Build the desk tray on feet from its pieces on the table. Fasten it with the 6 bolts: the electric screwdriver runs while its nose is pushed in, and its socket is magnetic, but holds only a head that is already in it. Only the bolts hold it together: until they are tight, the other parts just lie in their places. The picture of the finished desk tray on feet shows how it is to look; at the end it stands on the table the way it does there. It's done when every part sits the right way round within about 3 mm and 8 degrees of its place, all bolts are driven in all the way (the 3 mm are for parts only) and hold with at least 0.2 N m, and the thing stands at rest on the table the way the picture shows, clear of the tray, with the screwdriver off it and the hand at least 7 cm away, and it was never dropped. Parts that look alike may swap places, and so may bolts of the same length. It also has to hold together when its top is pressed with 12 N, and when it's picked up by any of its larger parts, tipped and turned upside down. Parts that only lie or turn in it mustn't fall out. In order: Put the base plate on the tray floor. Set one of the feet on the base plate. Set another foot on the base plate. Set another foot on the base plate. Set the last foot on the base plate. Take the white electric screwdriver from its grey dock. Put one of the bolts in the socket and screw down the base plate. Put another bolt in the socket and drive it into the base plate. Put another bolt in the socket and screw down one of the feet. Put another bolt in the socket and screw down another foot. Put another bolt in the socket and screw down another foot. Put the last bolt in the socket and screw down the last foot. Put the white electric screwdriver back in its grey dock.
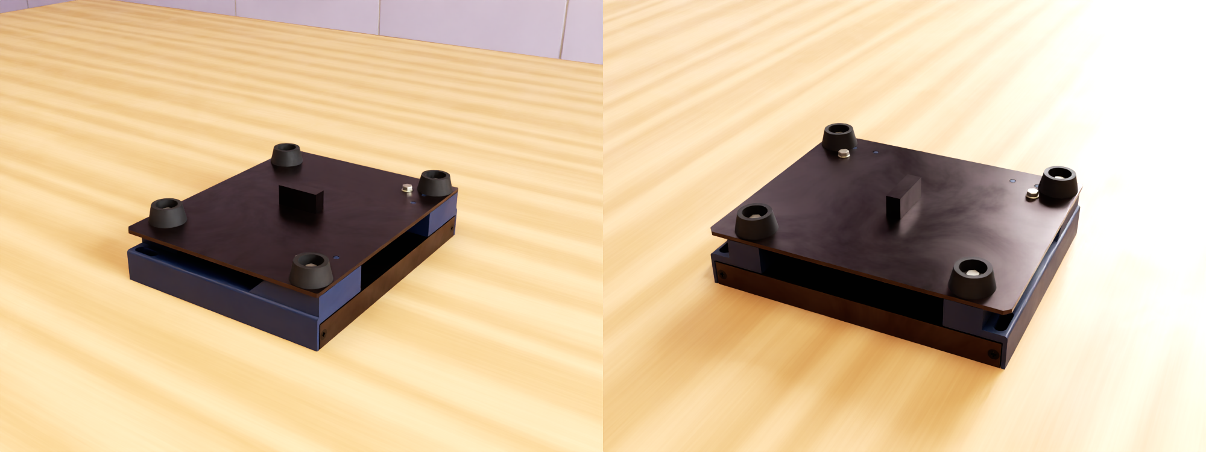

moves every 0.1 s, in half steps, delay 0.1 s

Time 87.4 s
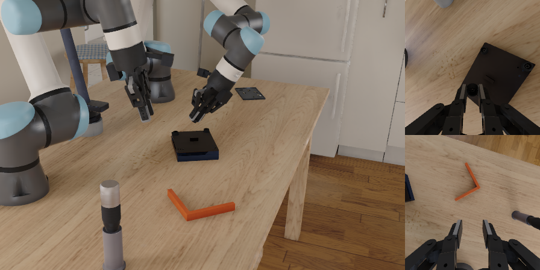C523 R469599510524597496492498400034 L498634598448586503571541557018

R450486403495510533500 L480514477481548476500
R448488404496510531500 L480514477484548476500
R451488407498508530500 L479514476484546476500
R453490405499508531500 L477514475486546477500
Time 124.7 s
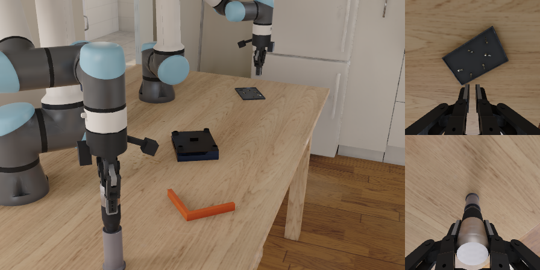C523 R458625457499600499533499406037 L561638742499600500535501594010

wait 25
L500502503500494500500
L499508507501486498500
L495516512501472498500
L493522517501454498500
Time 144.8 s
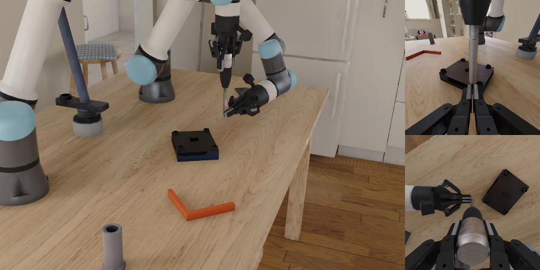C523 R521602628501600500427501431037 L524642630424523439437499577002

hold
R500498500
hold
R500498500500500500500
hold
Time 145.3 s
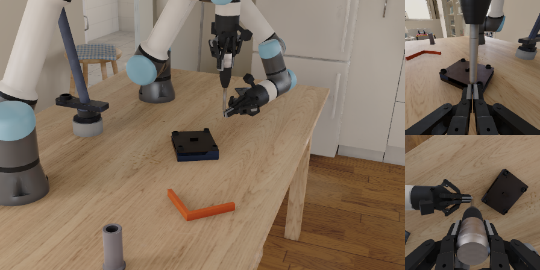C523 R521601628500600500427500431037 L524642630424523439437499577002

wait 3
R503500500
R503502500500504500500
R502502501500534500500
R502500501500568500500
R502500501500582500500
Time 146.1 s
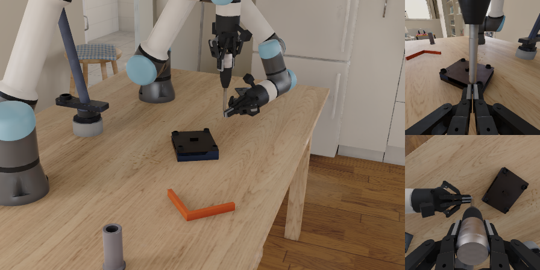C523 R521602628500600500420500440037 L524642630425523439437499577002

R500500500498580499500
R500502500498548499500
R500502500500512500500
R500502500500494500500
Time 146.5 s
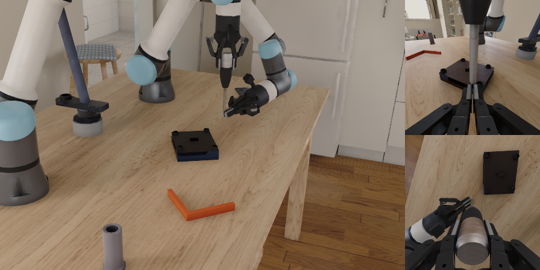C523 R521602628500600500401500488037 L524642630425523439437499577002

R500502500500492500500
hold
R500500500500498500500
hold
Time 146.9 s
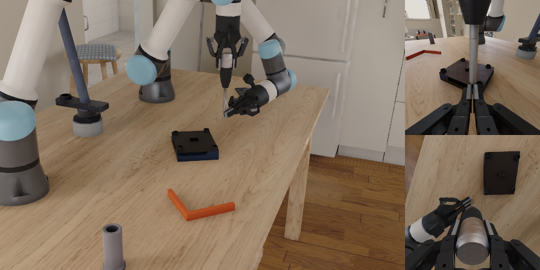C523 R521602628500600500401500485037 L524643630425523439437499577002

hold
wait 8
R498498499
R498498499500476500500
R498498499500440500500
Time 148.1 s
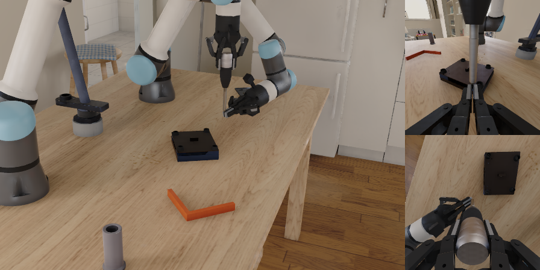C523 R521601628501600500402501482037 L524642630424523439437499577002

R498500499500420500500
R498500499500416500500
R500500500499438502500
R500500500499478502500
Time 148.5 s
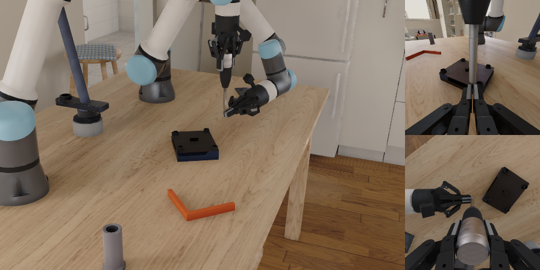C523 R521601628501600500428501431037 L524642630424523439437499578002

R500500500500502500500
R500500500500508500500
R500500500500508500500
hold
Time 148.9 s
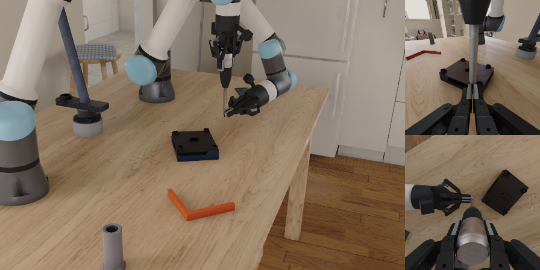C523 R521602628500600500428500431037 L524642630425523439437499577002

R500498500
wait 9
R500500500
R501502498500494500500
R501502498500462500500
R500500497500430500500
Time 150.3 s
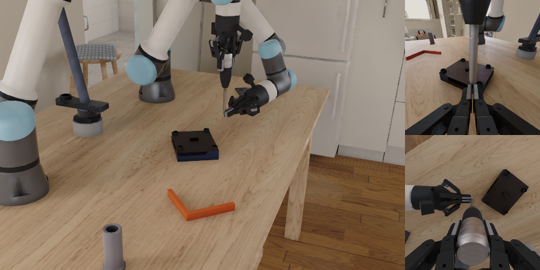C523 R521602628500600500429500430037 L524642630425523439437499577002

R498500499500416500500
R498500499500422500500
R500502500500454500500
R500502500500490500500
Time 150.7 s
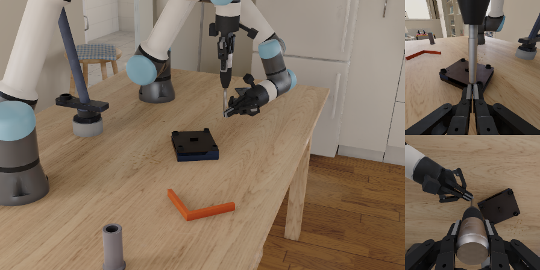C523 R521602628500600500477500403037 L524642630424523439437499578002

R500502500500506500500
R500502500500508500500
R500500500500506500500
hold
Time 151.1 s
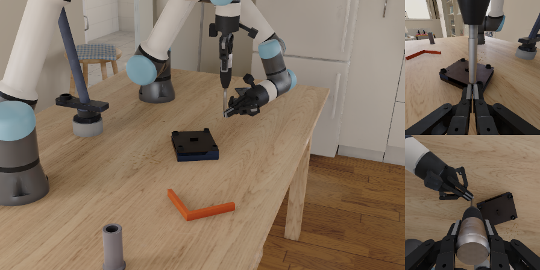C523 R521602628500600500480500402037 L524642630424523439437499578002

hold
hold
hold
hold
hold
hold
hold
hold
R500498500
hold
R500496500
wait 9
R500496500
hold
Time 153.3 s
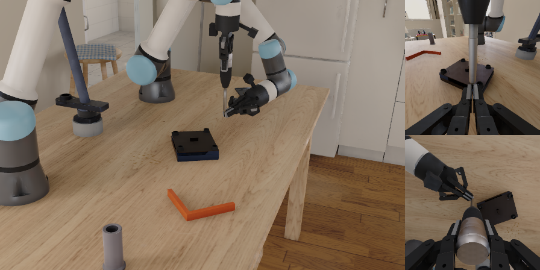C523 R521601628500600500479500402037 L524642630424523439437499578002

hold
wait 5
R500496500
R500490500
R500488500
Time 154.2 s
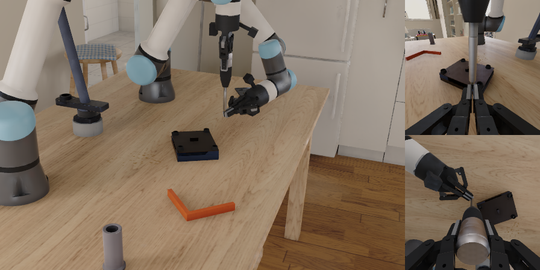C523 R521601628500600500479500402037 L524642630424523439437499578002

R500492500
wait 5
R501496498
R505494497
R508492494499500502500
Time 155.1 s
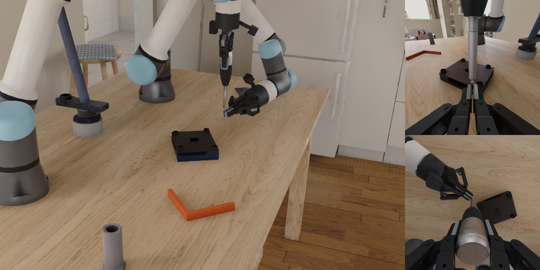C523 R521600628500600500479500402037 L524642630424523439437499578002

R511488491
R512486489
R509490492
R507494495
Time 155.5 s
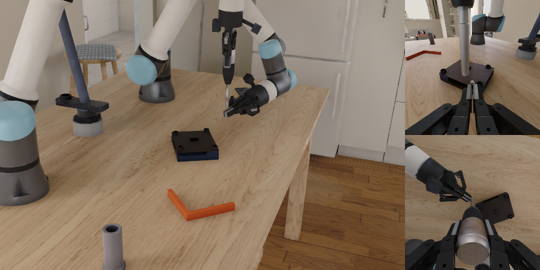C523 R523598626500600500478500402037 L524642630424523439437499578002

hold
hold
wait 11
R499498502
R491506508
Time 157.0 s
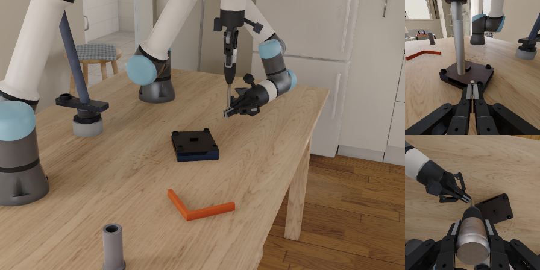C523 R524597625500600500479499402037 L524642630424523439437499578002

R484514515
R485518514
R493514508
R497508503
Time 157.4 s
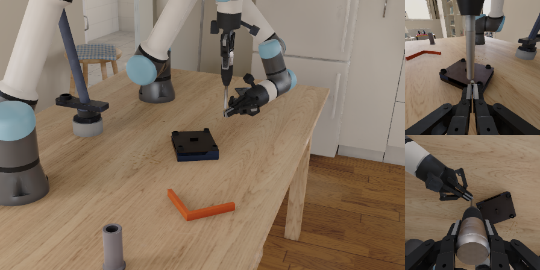C523 R521600628500600499479499402037 L524642630424523439437499578002

hold
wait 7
R500500500
hold
R500500500
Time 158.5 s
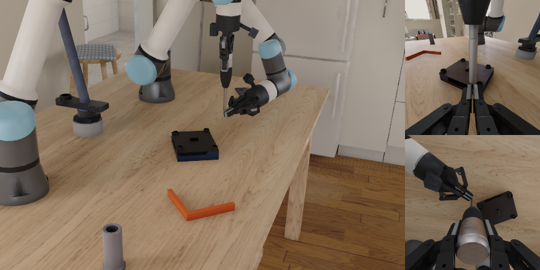C523 R521602628500600500479499402037 L524642630424523439437499578002

hold
R500502500
hold
R500500500
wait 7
R500500500500526500500
R500500500500562500500
R500500500500582500500
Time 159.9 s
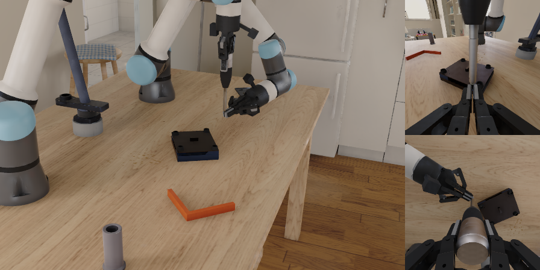C523 R521602628500600500465500406037 L524642630424523439437499578002

R502500501500586500500
R502502501500558500500
R500502500
R498500499499496502500
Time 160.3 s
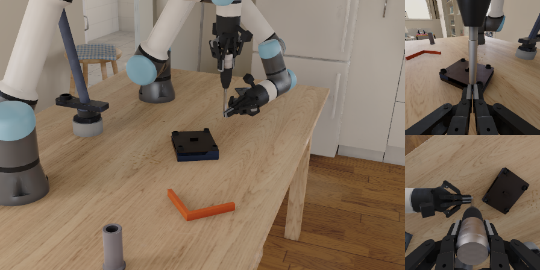C523 R521602628500600500424500435037 L524642630424523439437499578002

R500498500499490502500
hold
hold
hold
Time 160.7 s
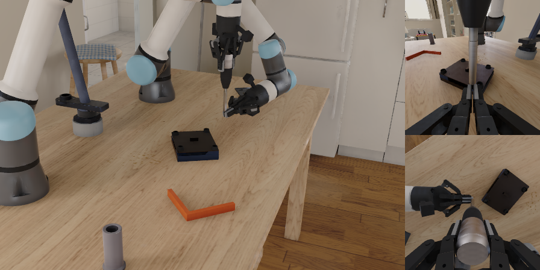C523 R521602628500600500427500432037 L524642630424523439437499578002

R498496499
hold
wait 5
L500502500500500500514
L500502500500500500508
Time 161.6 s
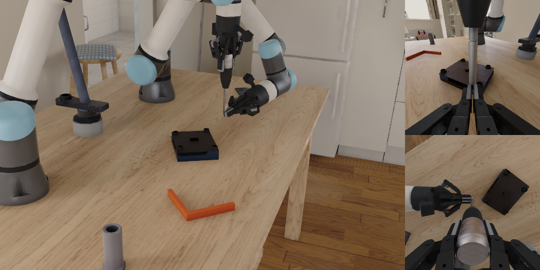C523 R521602628500600500427500432037 L524642630424523439437499578002

hold
hold
hold
hold
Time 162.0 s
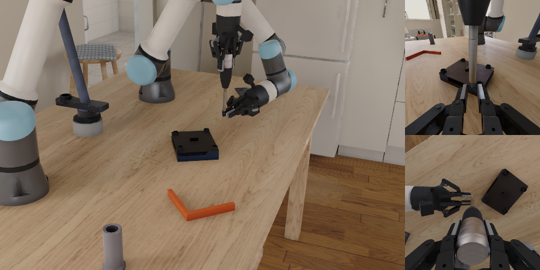C523 R521602628499600500427499432037 L524642630424523439437499578013

hold
hold
hold
hold
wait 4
